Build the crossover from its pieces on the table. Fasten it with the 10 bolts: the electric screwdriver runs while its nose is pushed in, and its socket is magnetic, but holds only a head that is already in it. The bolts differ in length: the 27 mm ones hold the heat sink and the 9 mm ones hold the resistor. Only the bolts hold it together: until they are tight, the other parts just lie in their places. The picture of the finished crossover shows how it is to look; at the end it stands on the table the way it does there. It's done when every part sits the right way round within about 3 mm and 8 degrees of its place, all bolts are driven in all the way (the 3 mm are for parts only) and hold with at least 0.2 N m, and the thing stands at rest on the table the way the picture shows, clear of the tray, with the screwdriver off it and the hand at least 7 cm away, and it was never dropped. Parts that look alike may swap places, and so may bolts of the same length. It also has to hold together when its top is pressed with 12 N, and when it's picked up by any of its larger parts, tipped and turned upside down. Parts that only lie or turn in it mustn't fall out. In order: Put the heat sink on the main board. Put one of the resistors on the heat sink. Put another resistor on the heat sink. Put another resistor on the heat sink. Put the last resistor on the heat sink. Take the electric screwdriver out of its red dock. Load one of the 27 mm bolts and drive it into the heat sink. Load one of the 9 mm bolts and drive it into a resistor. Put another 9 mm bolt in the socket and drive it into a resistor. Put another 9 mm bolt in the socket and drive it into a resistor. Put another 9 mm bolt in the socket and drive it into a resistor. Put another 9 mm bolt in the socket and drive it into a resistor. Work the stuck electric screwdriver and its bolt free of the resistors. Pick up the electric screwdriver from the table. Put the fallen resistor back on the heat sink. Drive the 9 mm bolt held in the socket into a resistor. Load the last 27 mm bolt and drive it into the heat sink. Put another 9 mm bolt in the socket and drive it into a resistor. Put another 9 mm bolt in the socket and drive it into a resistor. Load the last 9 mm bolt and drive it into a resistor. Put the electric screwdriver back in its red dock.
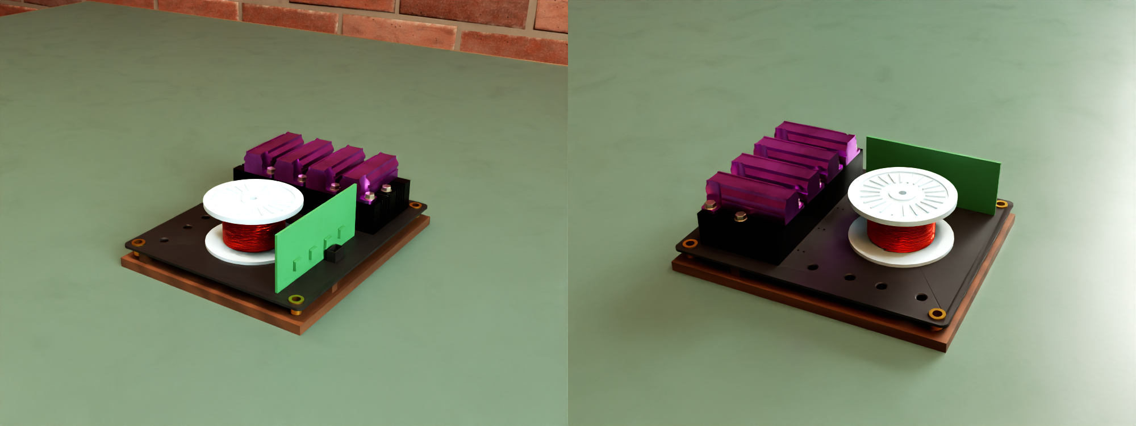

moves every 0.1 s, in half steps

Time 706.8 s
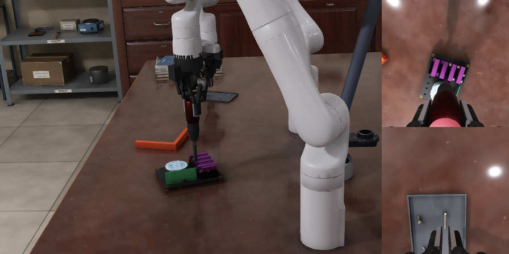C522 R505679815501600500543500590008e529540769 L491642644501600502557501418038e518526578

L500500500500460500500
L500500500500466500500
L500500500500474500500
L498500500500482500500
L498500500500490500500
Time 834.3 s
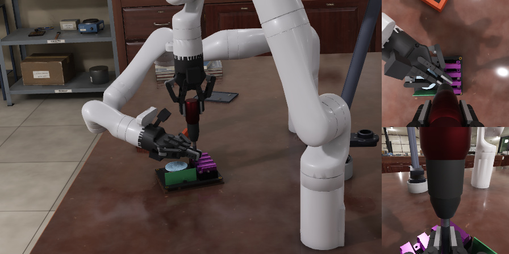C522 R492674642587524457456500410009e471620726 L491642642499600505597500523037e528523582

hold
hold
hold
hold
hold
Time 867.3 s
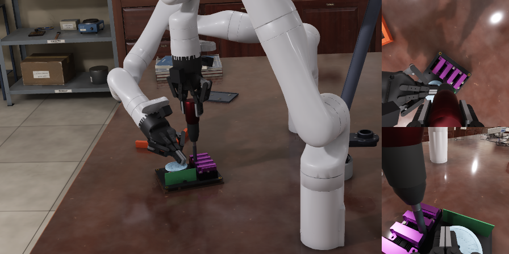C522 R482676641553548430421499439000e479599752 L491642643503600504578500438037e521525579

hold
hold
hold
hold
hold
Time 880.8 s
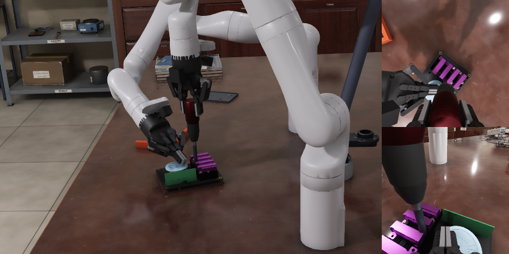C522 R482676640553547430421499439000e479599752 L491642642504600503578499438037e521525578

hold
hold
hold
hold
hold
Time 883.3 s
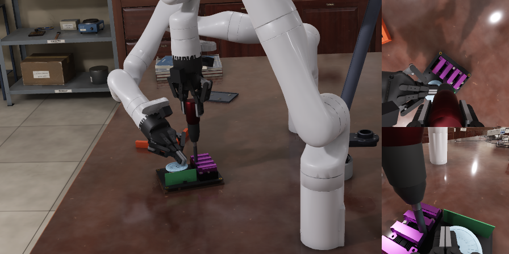C522 R482676640554547430421499439000e479600752 L491642642503600503578499437037e521525579

hold
hold
hold
hold
hold
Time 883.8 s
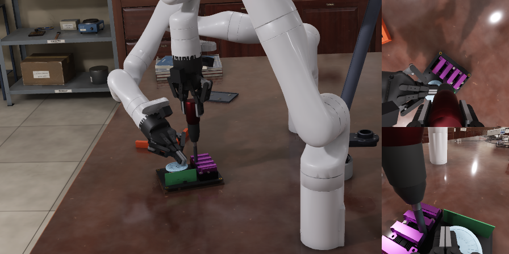C522 R482676640554547430421499439000e479600752 L491642642503600503578499437037e521525579

hold
hold
hold
hold
hold
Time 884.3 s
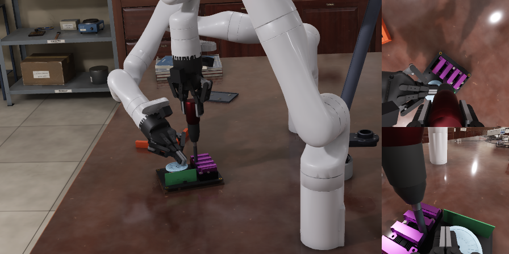C522 R482676640554547430421499439000e479600752 L491642642503600503578499437037e521525579

hold
hold
hold
hold
hold
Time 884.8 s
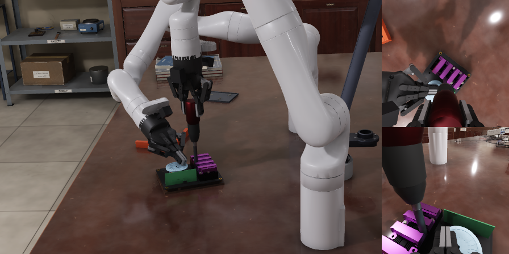C522 R482676640554547430421499439000e479600752 L491642642503600503578499437037e521525579

hold
hold
hold
hold
hold
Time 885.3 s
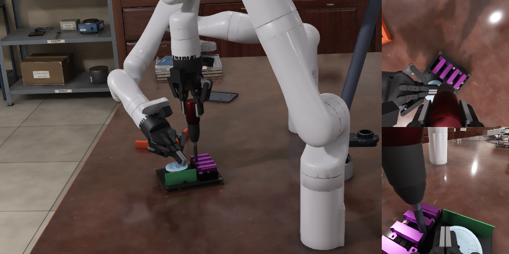C522 R482676640554547430421499439000e479600752 L491642642503600503578499437037e521525579

hold
hold
hold
hold
hold
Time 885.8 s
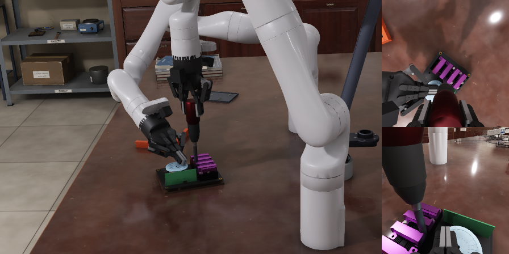C522 R482676640554547430421499439000e479600752 L491642642503600503578499437037e521525579

hold
hold
hold
hold
hold
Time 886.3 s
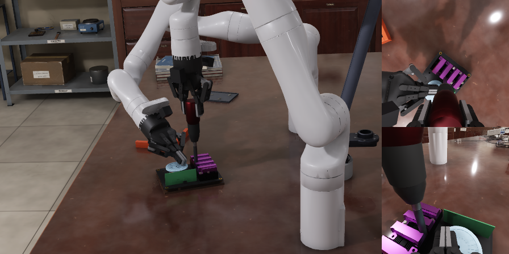C522 R482676640554547430421499439000e479600752 L491642642503600503578499437037e521525579

hold
hold
hold
hold
hold
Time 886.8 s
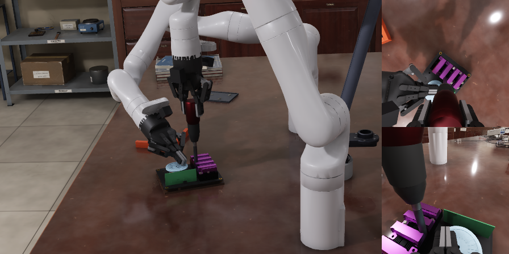C522 R482676640554547430421499439000e479600752 L491642642503600503578499437037e521525579

hold
hold
hold
hold
hold
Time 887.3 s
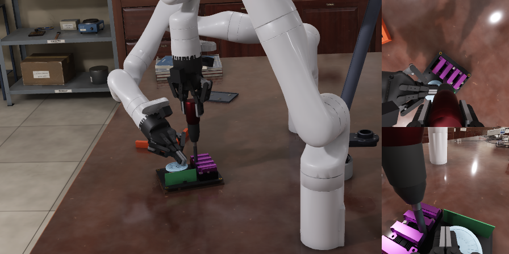C522 R482676640554547430421499439000e479600752 L491642642503600503578499437037e521525579

hold
hold
hold
hold
hold
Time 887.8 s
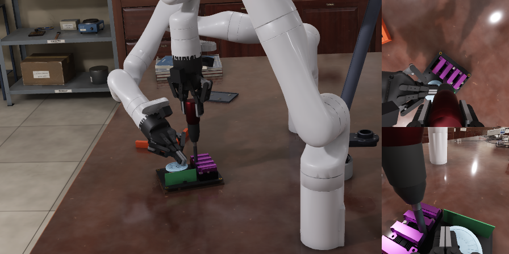C522 R482676640554547430421499439000e479600752 L491642642503600503578499437037e521525579

hold
hold
hold
hold
hold
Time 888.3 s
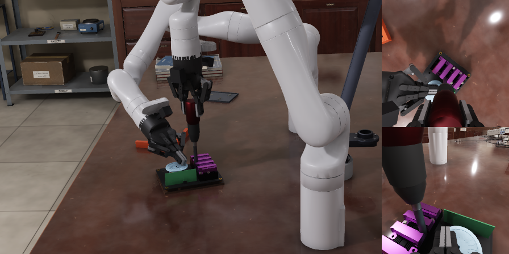C522 R482676640554547430421499439000e479600752 L491642642503600503578499437037e521525579

hold
hold
hold
hold
hold
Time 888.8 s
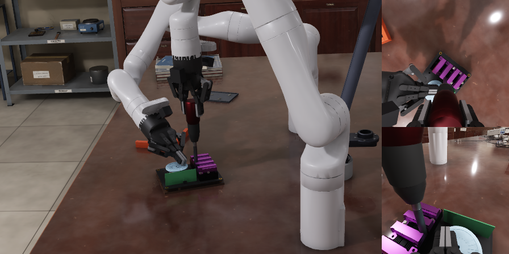C522 R482676640554547430421499439000e479600752 L491642642503600503578499437037e521525579

hold
hold
hold
hold
hold
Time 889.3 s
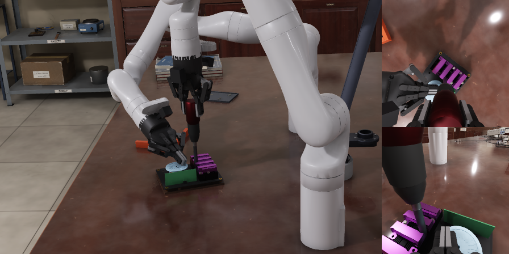C522 R482676640554547430421499439000e479600752 L491642642503600503578499437037e521525579

hold
hold
hold
hold
hold
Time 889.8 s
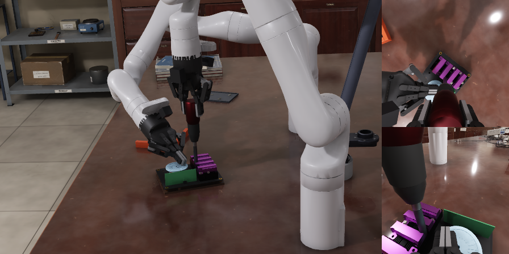C522 R482676640554547430421499439000e479600752 L491642642503600503578499437037e521525579

hold
hold
hold
hold
hold
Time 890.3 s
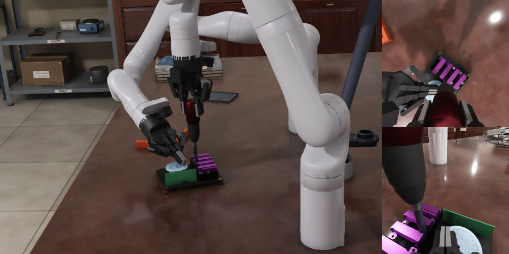C522 R482676640554547430421499439000e479600752 L491642642503600503578499437037e521525579

hold
hold
hold
hold
hold
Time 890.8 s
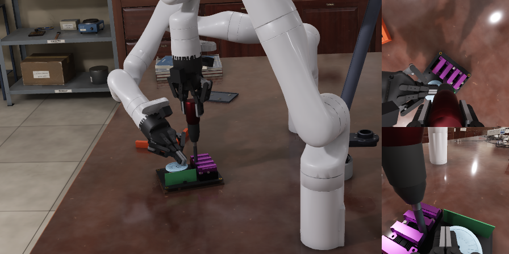C522 R482676640554547430421499439000e479600752 L491642642503600503578499437037e521525579

hold
hold
hold
hold
hold
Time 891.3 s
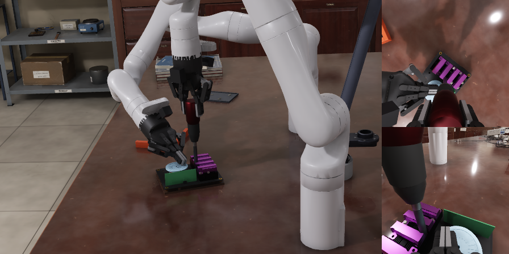C522 R482676640554547430421499439000e479600752 L491642642503600503578499437037e521525579

hold
hold
hold
hold
hold
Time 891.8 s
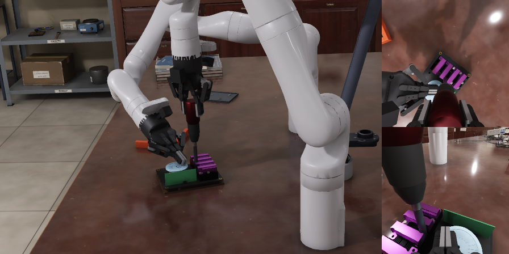C522 R482676640554547430421499439000e479600752 L491642642503600503578499437037e521525579

hold
hold
hold
hold
hold
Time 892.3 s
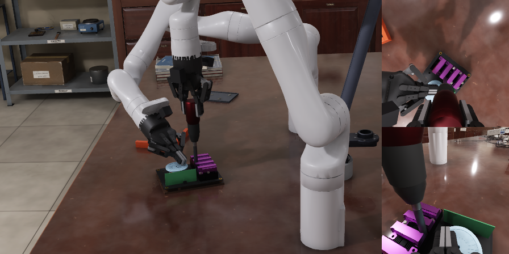C522 R482676640554547430421499439000e479600752 L491642642503600503578499437037e521525579

hold
hold
hold
hold
hold
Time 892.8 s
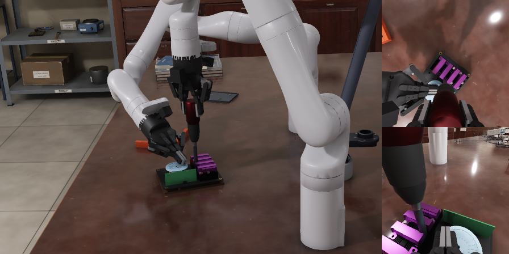C522 R482676640554547430421499439000e479600752 L491642642503600503578499437037e521525579

hold
hold
hold
hold
hold
